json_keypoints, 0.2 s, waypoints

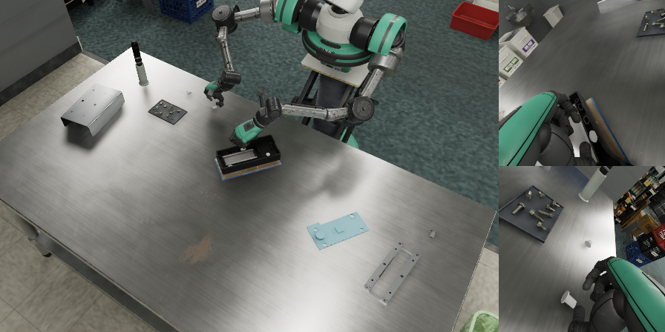R 415 -374 30, -3 1 -100, -18 -98 0, 14, tips 17 26 106, 17 68 108, 6 43 74, -10 40 66, -22 39 60. L 585 -100 93, -12 -8 -99, -76 65 3, 18, tips 17 -24 106, 17 -70 107, 6 -43 74, -10 -40 66, -21 -39 59. Base. Camera 1529 556 1349, -53 -35 -77, -55 83 -1
{"right": {"points": [418.0, -374.9, 149.9, 418.0, -357.0, 30.0, 412.0, -390.6, 29.9], "thumb": [17.1, 26.4, 106.4], "index": [17.1, 67.8, 107.6], "middle": [6.2, 43.4, 74.1], "ring": [-9.7, 40.0, 66.2], "little": [-21.7, 39.3, 59.9]}, "left": {"points": [598.9, -90.2, 212.2, 570.5, -88.0, 94.1, 599.6, -112.7, 92.8], "thumb": [17.0, -23.6, 106.2], "index": [16.9, -70.2, 107.5], "middle": [6.5, -43.5, 73.7], "ring": [-9.8, -39.9, 65.7], "little": [-21.5, -39.1, 59.2]}, "base": [0.0, 0.0, 0.000]}

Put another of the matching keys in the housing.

{"right": {"points": [416.8, -374.8, 128.5, 417.5, -357.0, 8.6, 410.1, -390.2, 8.5], "thumb": [17.0, 26.6, 106.4], "index": [17.0, 67.6, 107.6], "middle": [6.2, 43.5, 73.9], "ring": [-9.8, 39.9, 65.7], "little": [-21.5, 39.8, 59.3]}, "left": {"points": [598.8, -90.3, 212.2, 570.5, -88.0, 94.1, 599.6, -112.8, 92.8], "thumb": [16.7, -23.5, 105.9], "index": [16.8, -70.3, 107.5], "middle": [6.5, -43.5, 73.8], "ring": [-9.8, -39.9, 65.8], "little": [-21.4, -39.1, 59.4]}}
